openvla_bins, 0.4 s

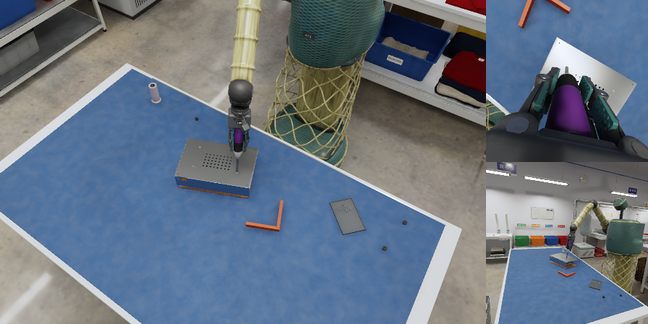R -18 -69 1453, -4 75 66, -100 -3 -3, 34. Base. Camera 2132, -1 -59 -81

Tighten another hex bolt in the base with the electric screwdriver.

128 130 131 128 128 128 56 128 128 128
